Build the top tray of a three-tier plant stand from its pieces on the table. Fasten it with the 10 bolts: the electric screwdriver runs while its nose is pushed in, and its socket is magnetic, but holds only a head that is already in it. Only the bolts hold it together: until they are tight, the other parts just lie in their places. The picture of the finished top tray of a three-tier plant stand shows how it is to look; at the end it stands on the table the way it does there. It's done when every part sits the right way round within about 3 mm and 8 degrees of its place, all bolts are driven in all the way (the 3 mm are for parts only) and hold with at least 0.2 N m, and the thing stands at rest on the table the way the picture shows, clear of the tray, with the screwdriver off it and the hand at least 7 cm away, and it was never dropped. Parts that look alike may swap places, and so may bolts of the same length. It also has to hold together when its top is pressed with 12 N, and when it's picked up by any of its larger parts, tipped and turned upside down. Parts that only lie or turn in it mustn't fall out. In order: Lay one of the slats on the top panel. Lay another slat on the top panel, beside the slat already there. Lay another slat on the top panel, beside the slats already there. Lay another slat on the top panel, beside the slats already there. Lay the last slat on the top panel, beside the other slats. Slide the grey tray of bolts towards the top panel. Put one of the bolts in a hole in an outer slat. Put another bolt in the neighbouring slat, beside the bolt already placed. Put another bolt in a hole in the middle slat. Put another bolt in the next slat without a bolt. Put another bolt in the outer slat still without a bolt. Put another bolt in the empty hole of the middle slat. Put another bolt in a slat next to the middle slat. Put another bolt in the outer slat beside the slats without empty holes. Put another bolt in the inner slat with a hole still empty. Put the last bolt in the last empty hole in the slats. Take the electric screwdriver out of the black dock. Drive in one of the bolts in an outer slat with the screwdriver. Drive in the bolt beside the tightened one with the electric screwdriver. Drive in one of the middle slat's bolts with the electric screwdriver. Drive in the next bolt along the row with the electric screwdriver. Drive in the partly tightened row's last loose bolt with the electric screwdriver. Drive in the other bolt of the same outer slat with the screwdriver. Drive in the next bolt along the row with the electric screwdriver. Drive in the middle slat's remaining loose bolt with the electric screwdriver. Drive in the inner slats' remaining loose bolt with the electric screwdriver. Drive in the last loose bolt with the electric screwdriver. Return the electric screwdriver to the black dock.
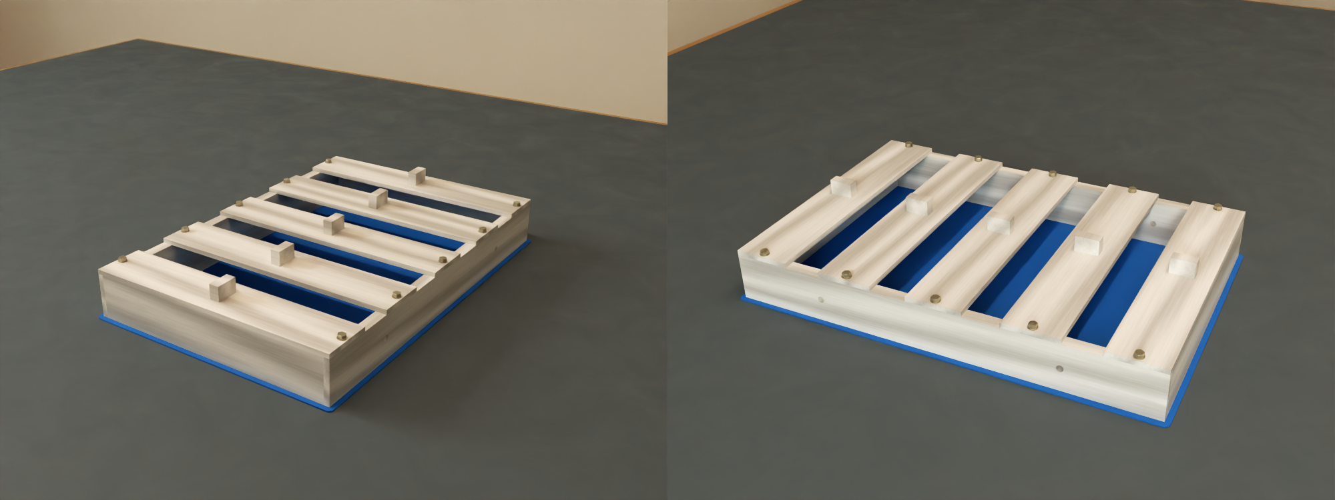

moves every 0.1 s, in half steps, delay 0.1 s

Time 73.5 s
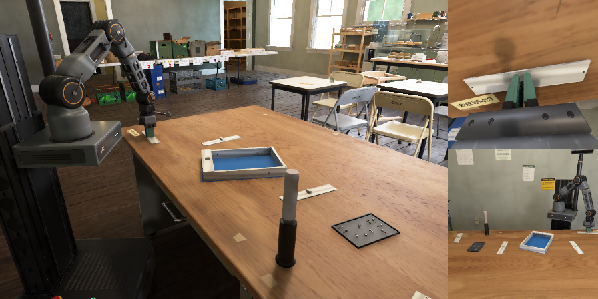C522 R404622598500600500545500411007e384498559

R560454447500506500500
R567460434500508500500
R570466429498508499500
R573472428498508499500
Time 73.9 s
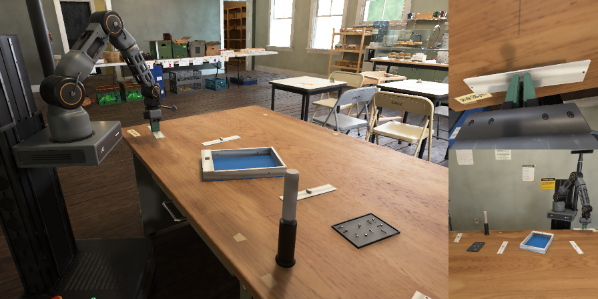C522 R415613588500600501541501409007e388492551

R575474428498508499500
R575478428500508500500
R575482428500508500500
R577488429498508499500
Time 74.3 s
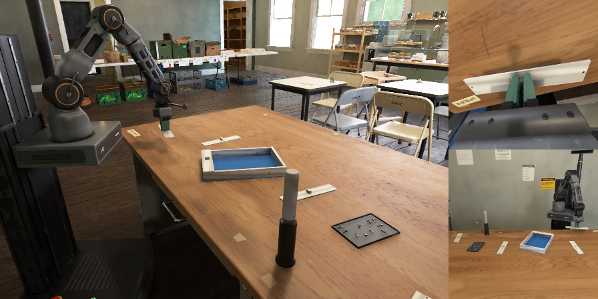C522 R431607572500600501536501407007e394489540

R576490430498508499500
R576490430498510499500
R576490430500510500500
R577494429500508500500
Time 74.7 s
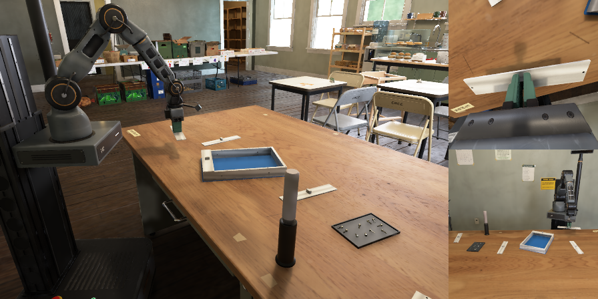C522 R449605555500600500528500404007e402490529

R575500428498508499500
R574502427498510499500
R575500428500510500500
R577498429500508500500
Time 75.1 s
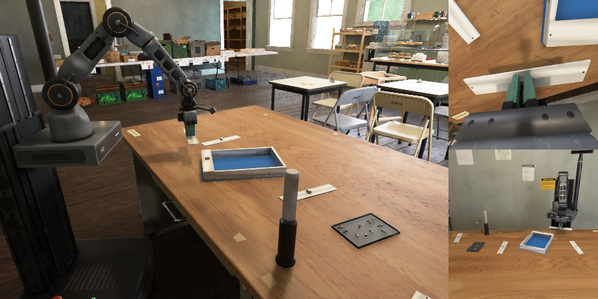C522 R463604541500600500523500403007e408493524

R577500429498508499500
R578504427498508499500
R578510427500508500500
R574518429501508498500
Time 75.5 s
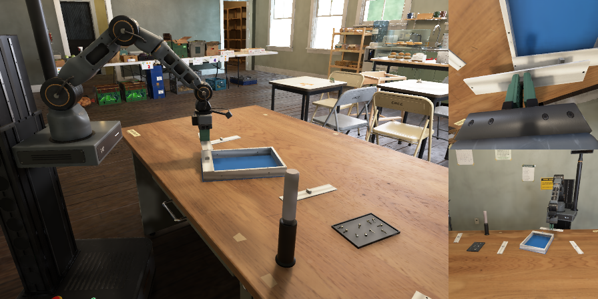C522 R480604525500600500517500401007e416500516

R569526435499506497500
R557530447498504499500
R540530465500504500500
R521528484
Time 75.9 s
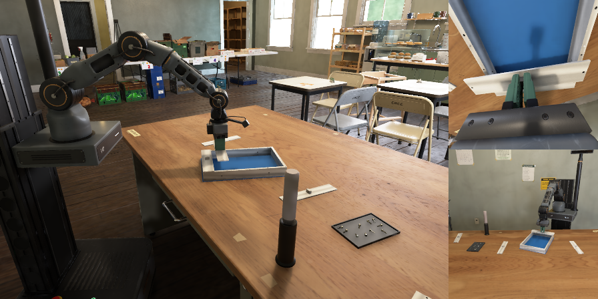C522 R495609511499600500512500401007e425513509

R507524495
R503518499
R500512500
hold
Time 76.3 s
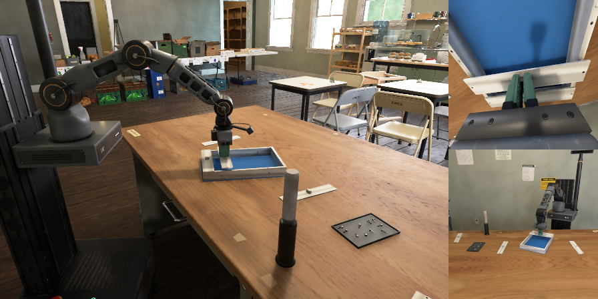C522 R498614509500600500511500401007e427518508

hold
hold
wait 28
R500502500
R500504500
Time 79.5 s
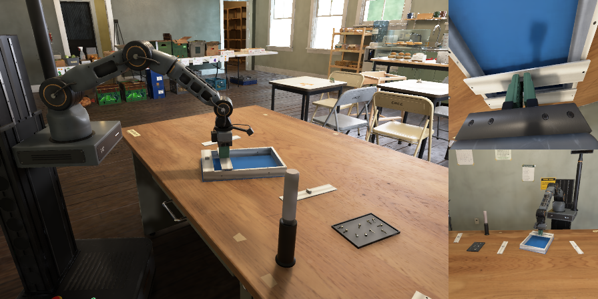C522 R498615509500600500511500401007e428518508

R500504500
R500504500
hold
R500502500
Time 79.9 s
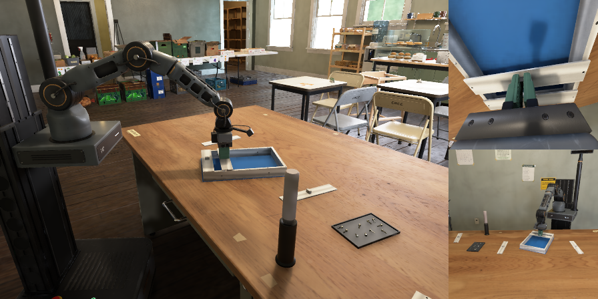C522 R498616509500600500511500401007e428519508

R500502500
R500504500
hold
hold
R501506498
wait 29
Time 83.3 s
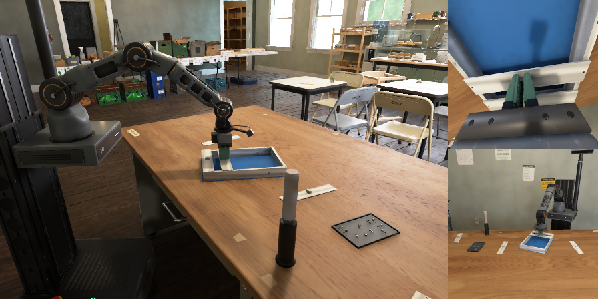C522 R497617509499600500511500401007e428519508

hold
hold
hold
hold
R500504500
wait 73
R501502498500500500519
hold
hold
hold
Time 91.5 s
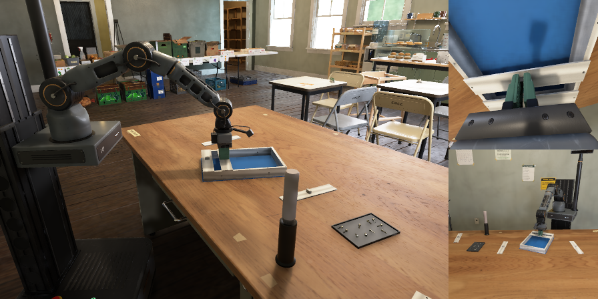C522 R497617509500600500511500401009e428519508

R500500500
hold
R499496502
R498480503501498498500
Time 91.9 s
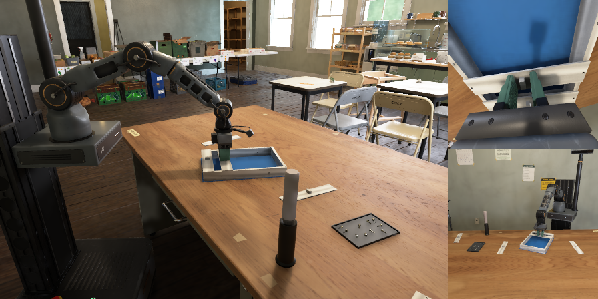C522 R498617509500600500511500401026e428519508

R498462515
R498452547500494496500
R497458579501488494510
R499472596502486492500
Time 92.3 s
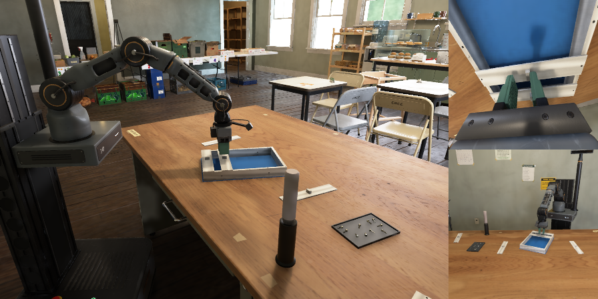C522 R497610514502600501513501401026e426514510

R499486598504486493500
R499494598504484493500
R496498597503482490500
R496500601503482490500
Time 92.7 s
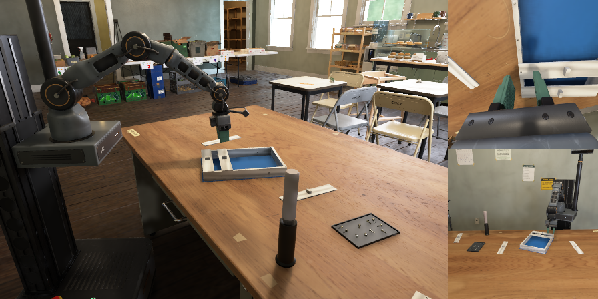C522 R497606538508600504526501403036e422511522

R499502603503484490500
R505506601503484490500
R506510600505484491500
R504516599505484491500
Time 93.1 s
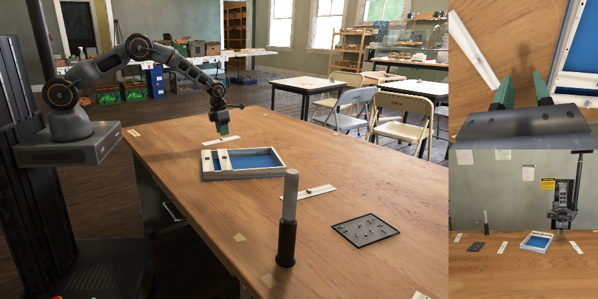C522 R497607560515599507538501408036e422515532

R501522595503484490500
R501530592502484492500
R500538585504488493500
R499542559503492495500
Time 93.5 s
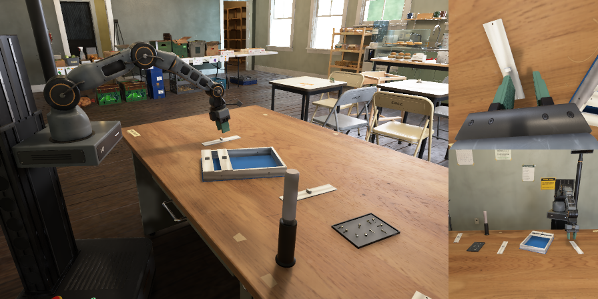C522 R497611578519598511548500412036e421522540

R498540531502494497500
R498534512
R498524503
R498512499
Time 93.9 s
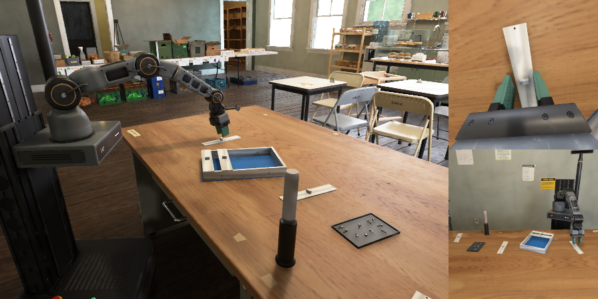C522 R497620587521597513552500415036e422531544

hold
hold
hold
hold
R500500500
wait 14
R500504500
